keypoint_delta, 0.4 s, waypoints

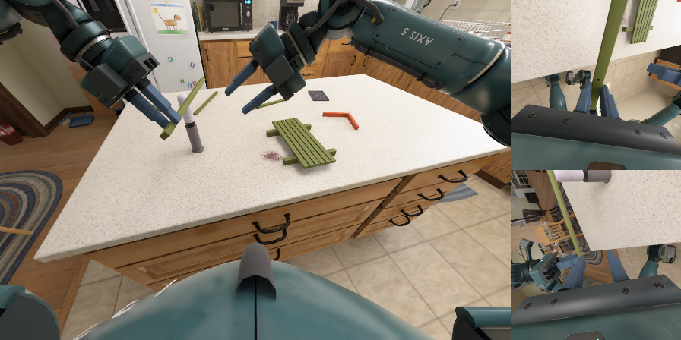R -33 144 352, -77 64 0, 64 77 1, 40. L -168 166 305, 53 85 -1, 85 -53 0, 17. Base. Head 0 45. Camera 423, 0 71 71, 100 0 0

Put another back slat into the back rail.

R500500500 L491551525562412499606409499 B500500500 E499500
